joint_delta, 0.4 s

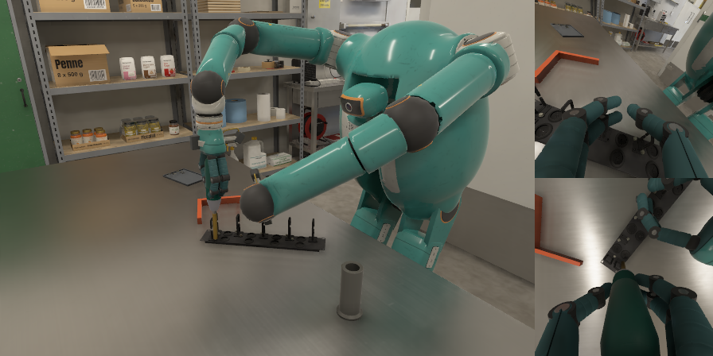R joints 108 33 -103 69 -70 68 143, 558 -62 909, 3 0 -100, 1 100 0, 25, tips 0 -22 144, 12 22 146, -12 20 146. L joints 83 32 -97 56 -17 73 169, 435 -11 846, -52 -71 -47, -85 48 22, 6, tips 0 13 146, 12 -11 147, -12 -9 145. Torso joints 474. Base. Camera 883 732 1259, -48 -80 -36, -85 52 -2

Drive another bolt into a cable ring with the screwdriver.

R499499498500498499501485t500527488i500477491m500481493 L501500499500498499502503t500500500i500500500m500494503 T499 B500500500
